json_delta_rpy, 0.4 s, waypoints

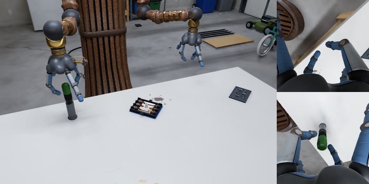R 674 -365 178, 0 0 -100, 33 -94 0, 60, tips 0 -40 179, 146 0 157, 0 40 179, -145 0 158. L 490 433 129, 0 0 -100, 0 100 0, 33, tips 0 26 179, 146 0 157, 0 -26 179, -144 0 159. Base. Camera 1609 -367 745, -77 31 -56, 36 93 1

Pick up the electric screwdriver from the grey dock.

{"right": {"position": {"x": 1.2, "y": 0.0, "z": 56.5}, "grip": 0.37, "thumb": {"thumb_x": 0.0, "thumb_y": -5.7, "thumb_z": 0.0}, "index": {"index_x": 0.2, "index_y": 0.0, "index_z": -0.2}, "middle": {"middle_x": 0.0, "middle_y": 6.0, "middle_z": 0.0}, "ring": {"ring_x": -0.4, "ring_y": 0.0, "ring_z": -0.5}}, "left": {"position": {"x": 0.1, "y": -0.1, "z": 0.0}, "rotation": {"roll": -0.1, "pitch": 0.0, "yaw": 0.0}, "thumb": {"thumb_x": 0.0, "thumb_y": 0.1, "thumb_z": 0.0}, "index": {"index_x": -0.1, "index_y": 0.0, "index_z": 0.2}, "middle": {"middle_x": 0.0, "middle_y": -0.1, "middle_z": 0.0}, "ring": {"ring_x": -2.4, "ring_y": 0.0, "ring_z": -2.0}}}
